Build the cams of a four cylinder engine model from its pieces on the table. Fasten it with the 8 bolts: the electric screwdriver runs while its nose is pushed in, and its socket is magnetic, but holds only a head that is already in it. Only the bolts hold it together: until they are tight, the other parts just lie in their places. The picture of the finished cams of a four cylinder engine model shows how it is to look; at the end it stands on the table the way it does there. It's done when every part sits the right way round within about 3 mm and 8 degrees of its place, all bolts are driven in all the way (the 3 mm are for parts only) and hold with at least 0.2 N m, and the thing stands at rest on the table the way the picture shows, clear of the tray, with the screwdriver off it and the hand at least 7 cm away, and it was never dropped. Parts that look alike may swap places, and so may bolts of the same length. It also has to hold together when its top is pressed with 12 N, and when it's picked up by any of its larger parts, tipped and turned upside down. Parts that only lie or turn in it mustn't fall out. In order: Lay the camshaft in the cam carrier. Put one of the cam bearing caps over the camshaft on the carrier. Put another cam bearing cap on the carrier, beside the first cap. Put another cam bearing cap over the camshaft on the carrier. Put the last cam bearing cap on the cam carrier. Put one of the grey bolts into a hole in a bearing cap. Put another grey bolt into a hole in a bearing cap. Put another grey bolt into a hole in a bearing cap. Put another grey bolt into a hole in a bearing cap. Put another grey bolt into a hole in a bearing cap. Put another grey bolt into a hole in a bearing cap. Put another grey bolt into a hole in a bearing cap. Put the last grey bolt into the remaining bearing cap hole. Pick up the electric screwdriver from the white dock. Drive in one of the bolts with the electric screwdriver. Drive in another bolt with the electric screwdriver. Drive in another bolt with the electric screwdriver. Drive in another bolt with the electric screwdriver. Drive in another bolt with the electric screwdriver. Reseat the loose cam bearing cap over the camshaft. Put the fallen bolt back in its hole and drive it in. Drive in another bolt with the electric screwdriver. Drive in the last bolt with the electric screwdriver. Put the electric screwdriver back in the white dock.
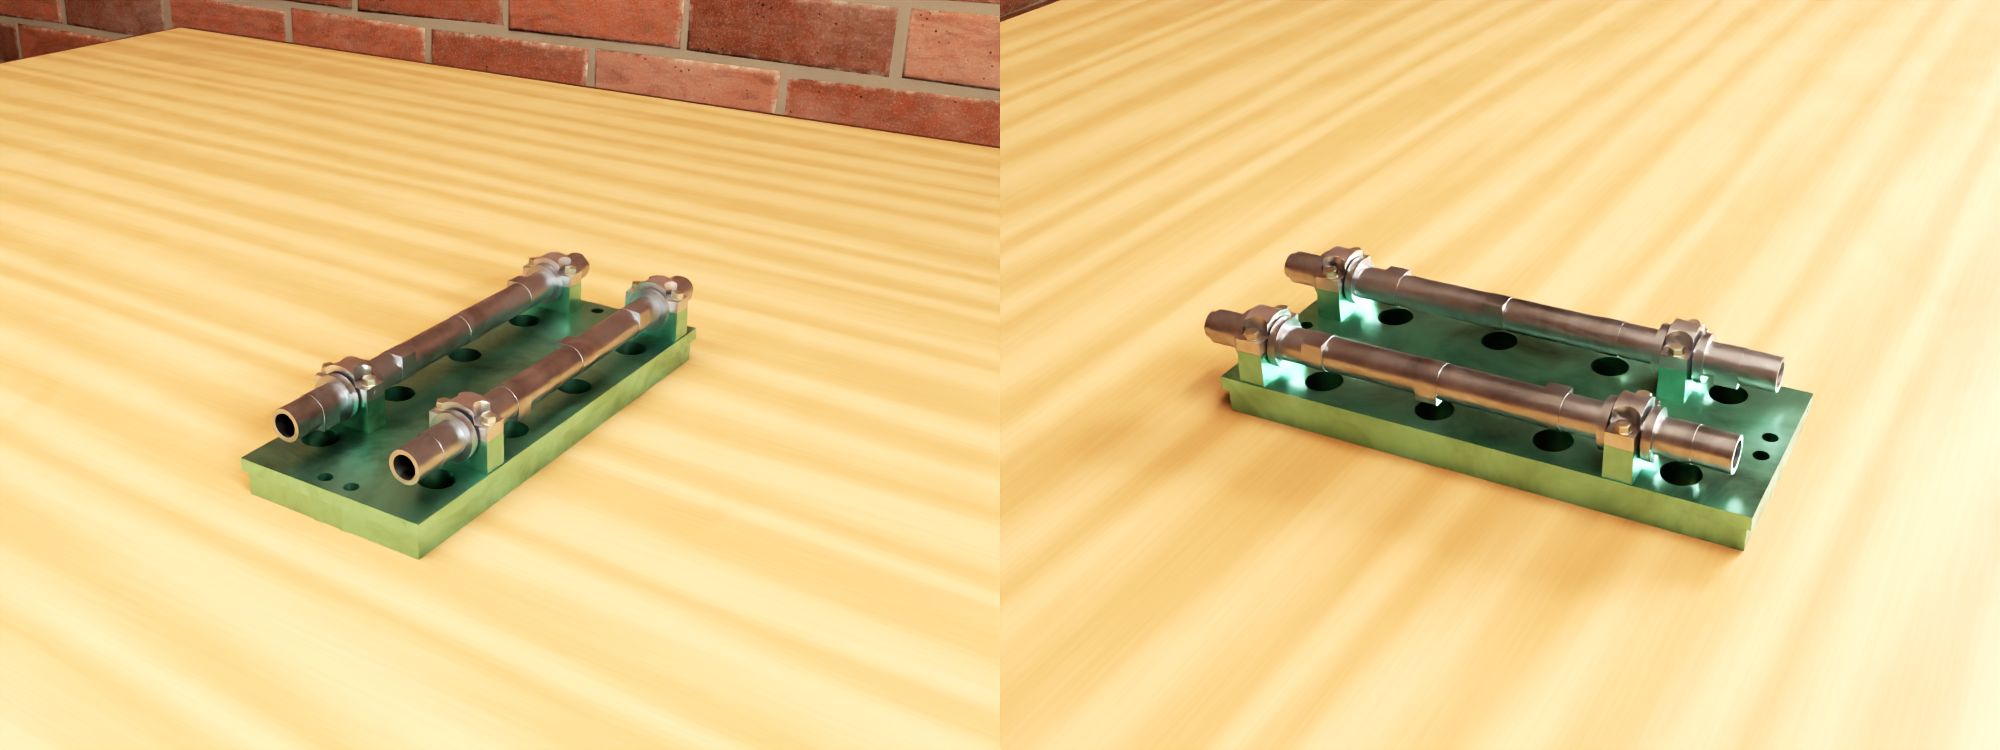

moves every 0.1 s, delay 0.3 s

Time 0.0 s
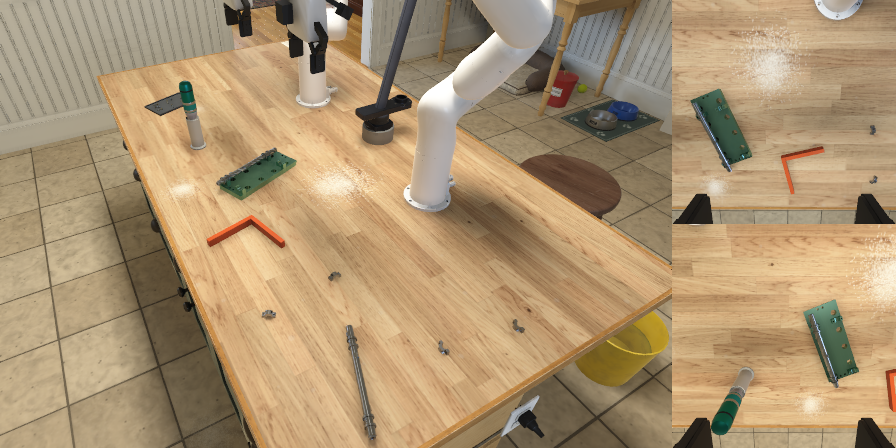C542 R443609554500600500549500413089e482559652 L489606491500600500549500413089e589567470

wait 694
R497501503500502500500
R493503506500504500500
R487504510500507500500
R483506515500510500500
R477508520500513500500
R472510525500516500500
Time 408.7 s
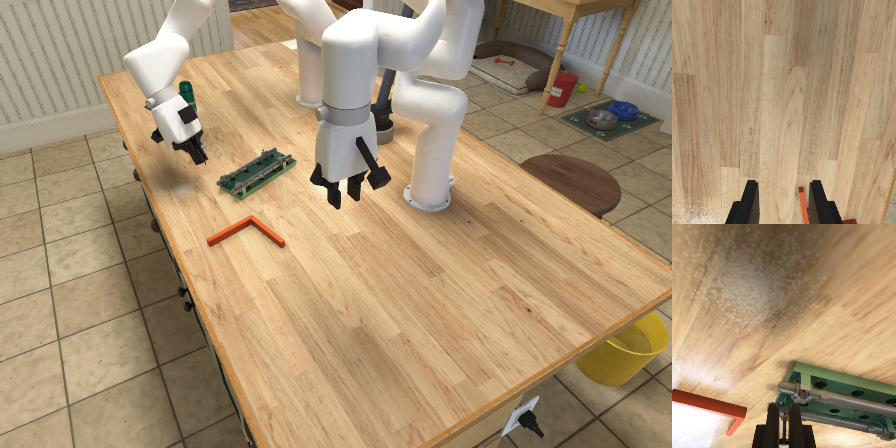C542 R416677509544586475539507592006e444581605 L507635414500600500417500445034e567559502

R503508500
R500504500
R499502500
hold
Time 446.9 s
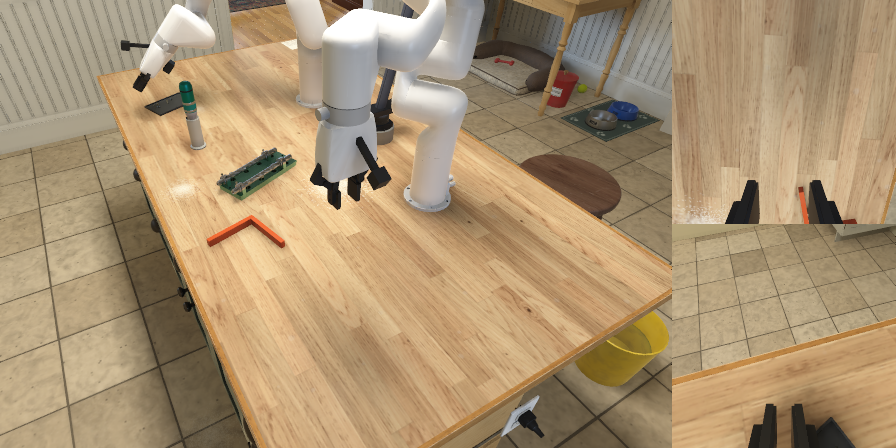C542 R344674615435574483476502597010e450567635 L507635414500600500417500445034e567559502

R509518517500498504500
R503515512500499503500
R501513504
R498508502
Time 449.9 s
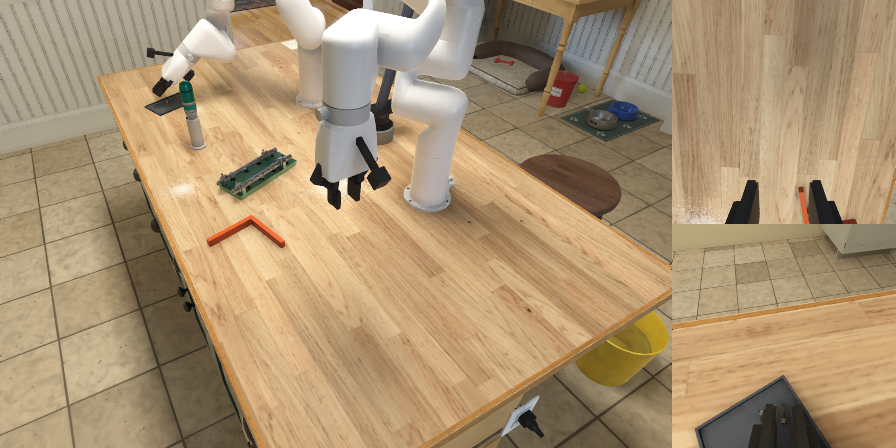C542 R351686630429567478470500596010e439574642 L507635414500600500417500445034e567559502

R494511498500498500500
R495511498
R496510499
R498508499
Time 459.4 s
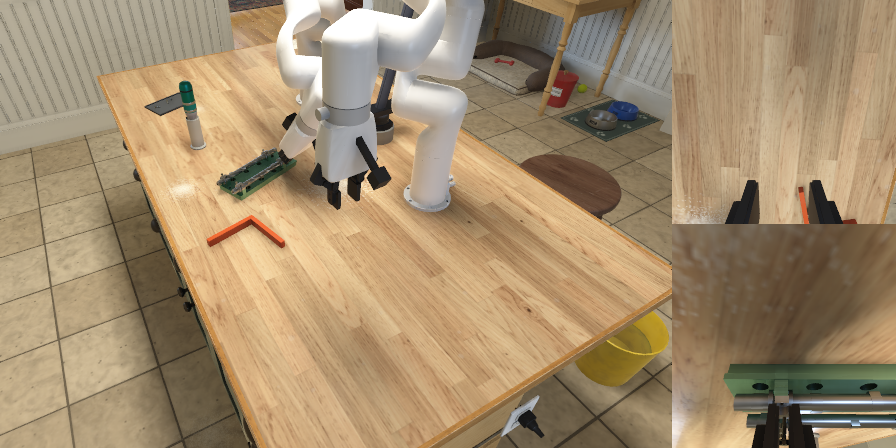C542 R470685523456583535437500422006e477578590 L507635414500600500417500445034e567559502

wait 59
R501502500
R502503501
R501505501
R500505500
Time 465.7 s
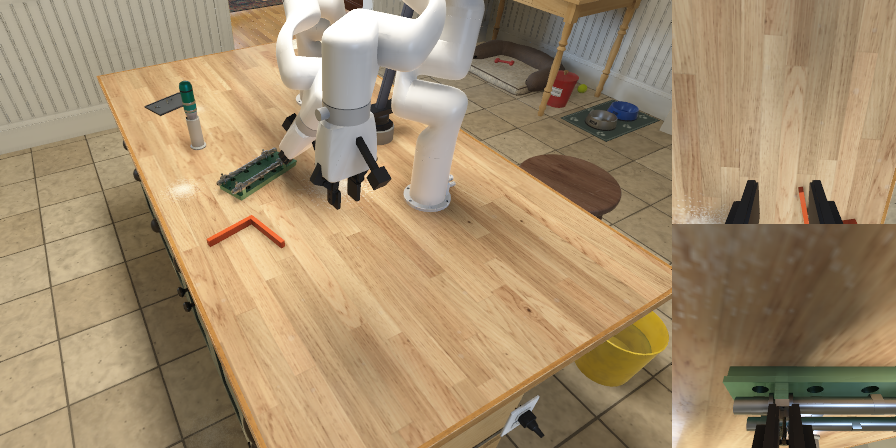C542 R470685523456583535437500422006e477578590 L507635414500600500417500445034e567559502

R500506500
R500505500
hold
hold
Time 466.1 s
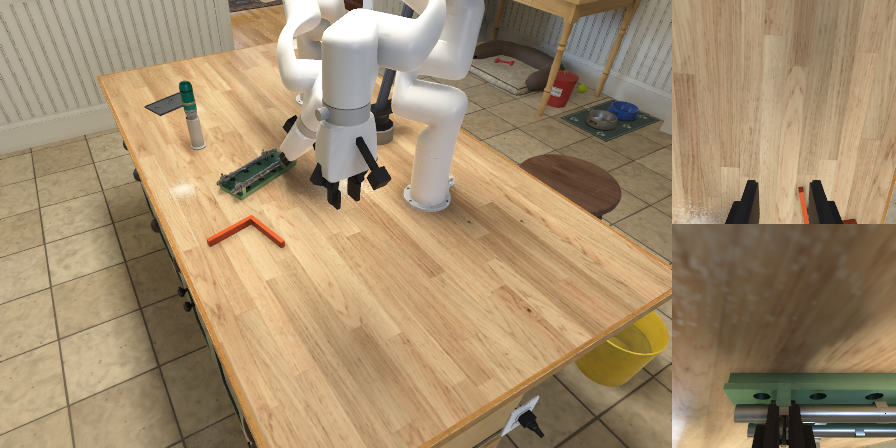C542 R471687523456583535437500422006e477578589 L507635414500600500417500445034e567559502

R500500499
R501501499
R501502500
R501502501
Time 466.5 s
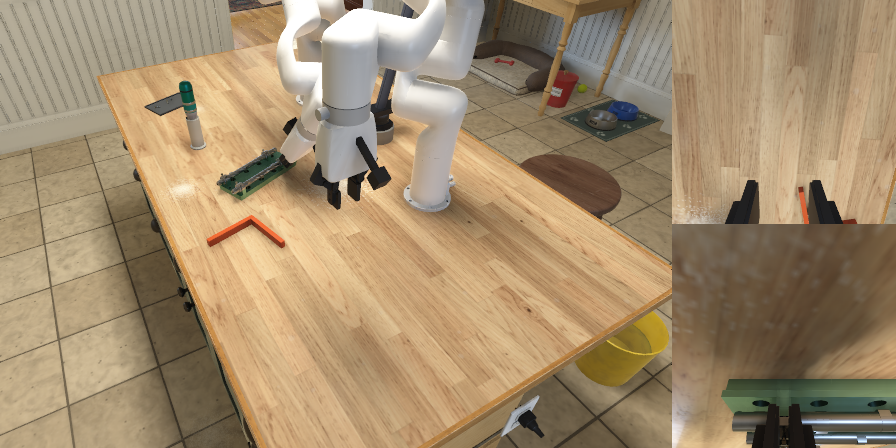C542 R470688523456583535437500422006e477579589 L507635414500600500417500445034e567559502

R500502501
R500502501
R500502501
R499502501
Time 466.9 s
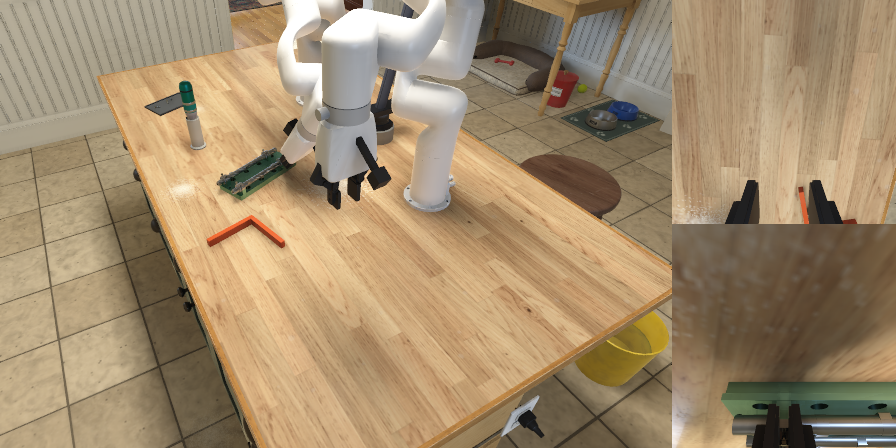C542 R471689523456583535437500422006e477579589 L507635414500600500417500445034e567559502

hold
R499503500
hold
R499502500
hold
R500502501
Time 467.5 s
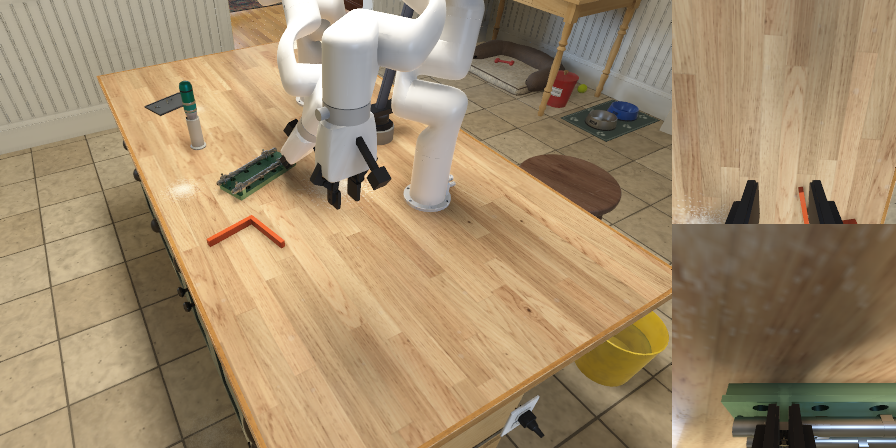C542 R471689523456583535437500422006e477579588 L507635414500600500417500445034e567559502

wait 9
R500501500
R500500500500500500515
R500499500500500500509
hold
hold
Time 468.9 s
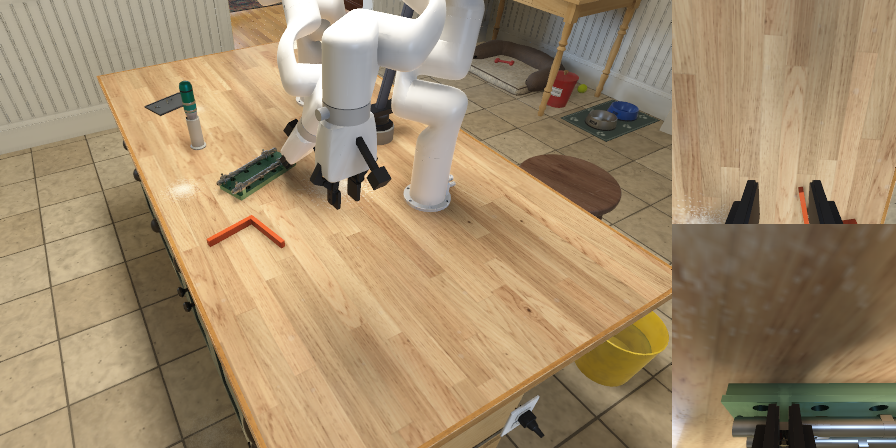C542 R471689523456583535437500422006e477579588 L507635414500600500417500445034e567559502

hold
hold
hold
hold
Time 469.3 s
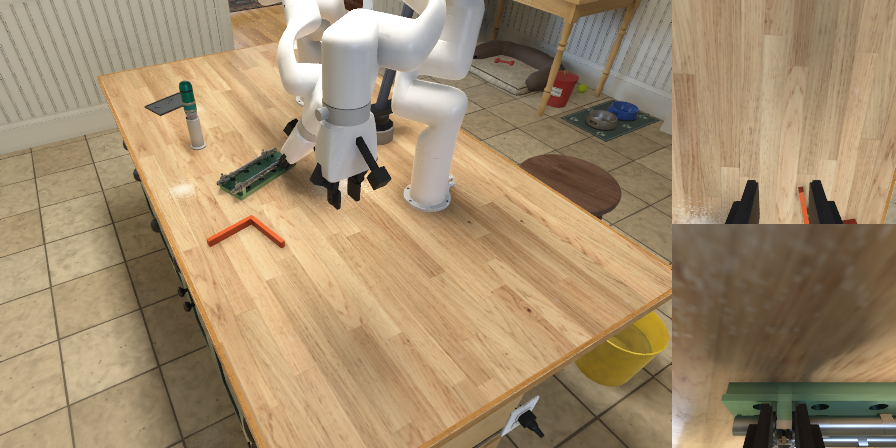C542 R471689523456583535437500422015e477579588 L507635414500600500417500445034e567559502

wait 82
R500499500
R500497500
R500494500
R499490501500501499500
R497485503500502499500
R494478505499503500500
R491472507498504500500
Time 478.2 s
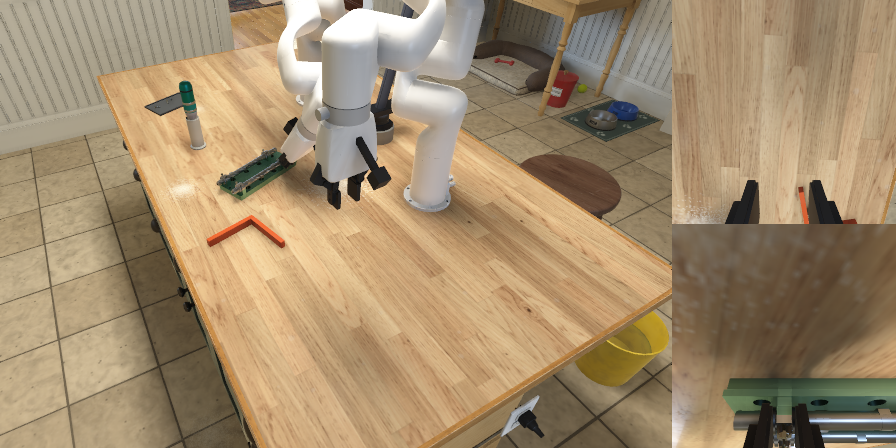C542 R471687523456583535437500422015e477579589 L507635414500600500417500445034e567559502

R486466510498506499500
R483465513499508499500
R480462516498510499500
R478463519497511499500
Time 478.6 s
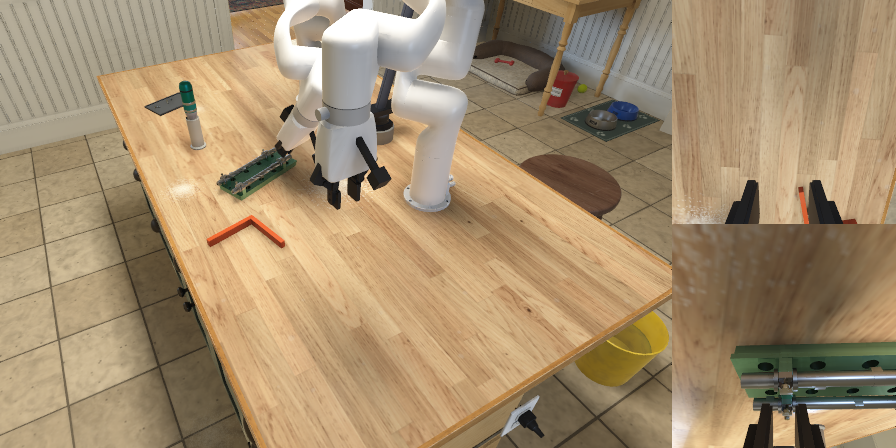C542 R468678526458584535434499425015e477574595 L507635414500600500417500445034e567559502

R474465520497512499500
R473470521497513499503
R468472525497515500500
R467475526497516499500
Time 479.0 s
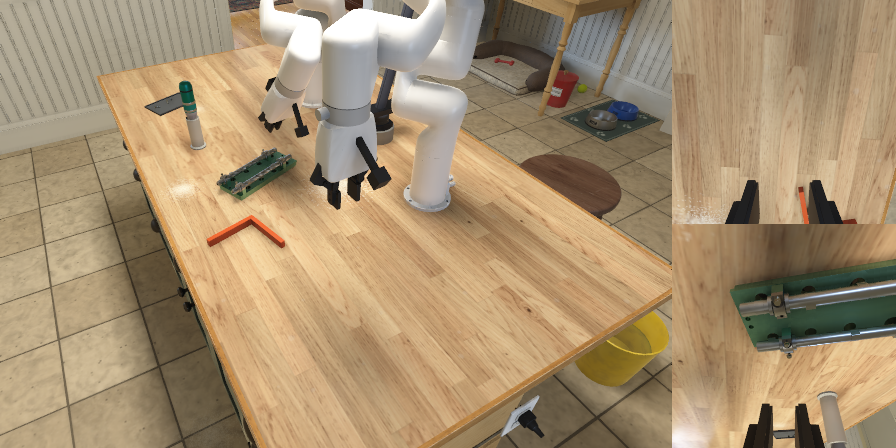C542 R460662533464586537424497435015e477566607 L507635414500600500417500445034e567559502

R466480528496516499496
R464482529496517500500
R466485528496517500500
R465488529496517499500
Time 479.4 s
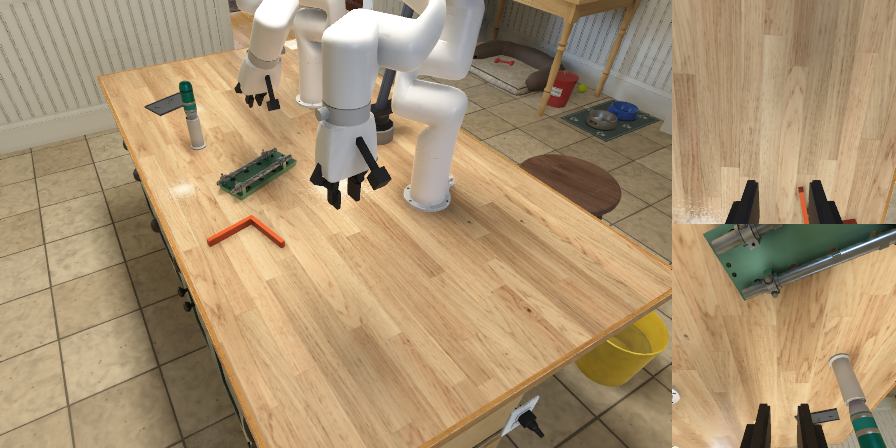C542 R447650543473588539412495452018e479562619 L507635414500600500417500445034e567559502

R465490528496517500500
R464492530496518500500
R464493529496518500500
R462493529496518500500
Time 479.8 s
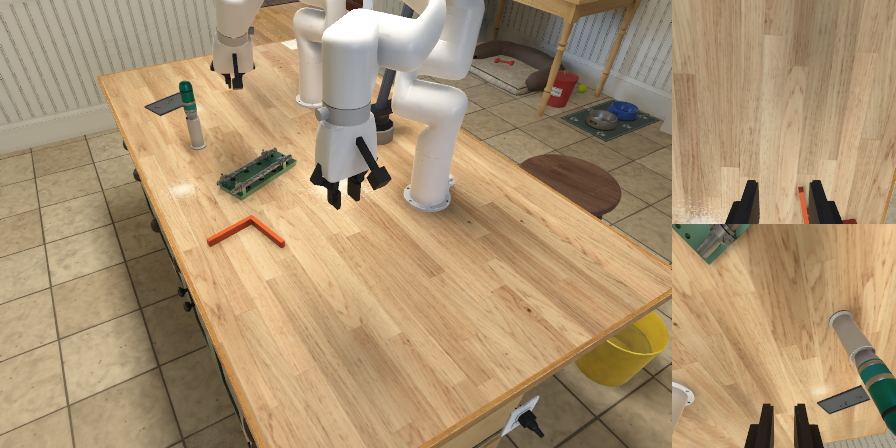C542 R432643556484591539403493476014e480559628 L507635414500600500417500445034e567559502

R464496528496517500503
R463497529496518501500
R465499528496517501500
R464502530496517501496
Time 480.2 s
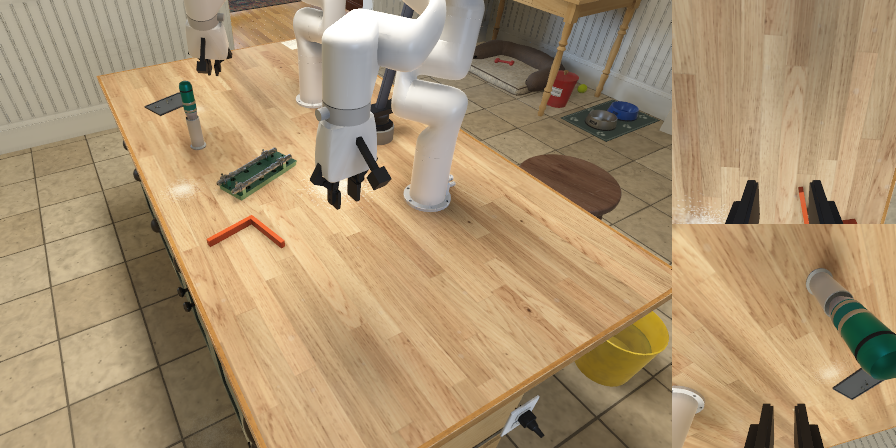C542 R417640569494593536400492504014e480559632 L507635414500600500417500445034e567559502

R464504530496518501500
R465506528496517500500
R463507530496517501500
R464509530496517501500
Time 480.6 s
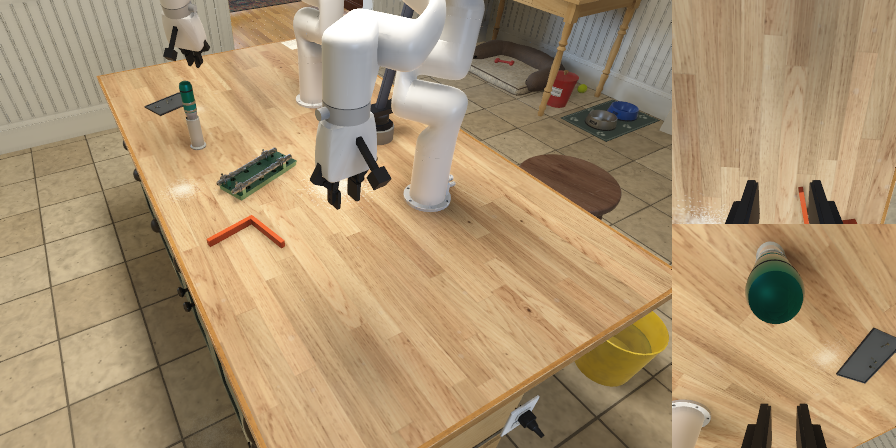C542 R401639582502595531405492531017e477559633 L507635414500600500417500445034e567559502

R465510528496518501500
R464514529497518501500
R464516528497517501500
R465519526497517502500
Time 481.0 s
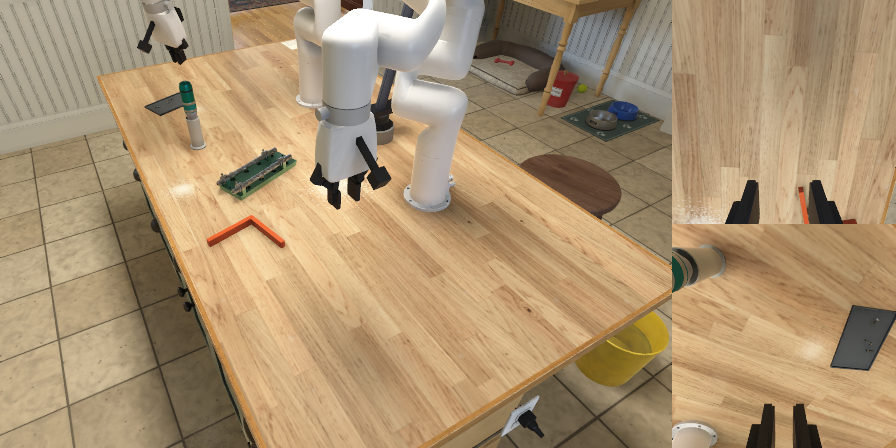C542 R385643595508597524417494555012e471560631 L507635414500600500417500445034e567559502

R468522525497516502500
R470527523497514501500
R471532523497514501500
R474534519497512502500
